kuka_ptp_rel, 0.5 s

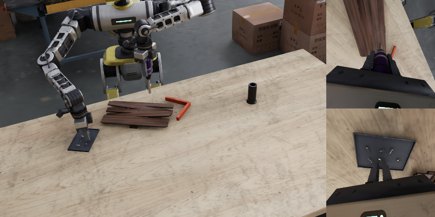R joints 71 28 -76 61 77 -84 -63, 563 -202 27, -1 7 -100, -100 -7 0, 11. L joints 117 31 -106 110 111 -82 -50, 382 88 213, 0 1 -100, -82 57 1, 33. Torso joints 352. Base. Camera 1942 86 1139, -81 3 -59, 9 99 -7

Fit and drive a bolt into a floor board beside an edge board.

L: PTP_REL {A1 -1.39, A2 -8.69, A3 1.21, A4 -4.54, A5 0.50, A6 1.27, A7 4.05}
L: GRIP(15.3)
